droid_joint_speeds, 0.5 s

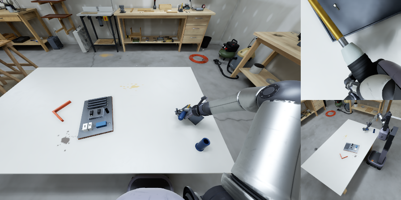R joints 127 32 -2 99 -128 34 -121, 522 -180 848, 59 78 -20, -26 -5 -96, 0, tips 14 54 99, 18 60 105, 4 32 101, -10 44 100. Torso joints 737. Base. Head 0 50. Camera 129 -2 1406, 65 0 -76, 0 -100 0

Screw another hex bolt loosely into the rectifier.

[0.10, -0.14, -0.14, 0.01, 0.18, 0.09, 0.65, 1.00, 0.000, 0.001, -0.003, 0.000, 0.000, 0.000, 0.000, 0.001, 0.000, 0.000, 0.000, 0.000, 0.000, 0.000, 0.000, 0.000, 0.00, 0.00]
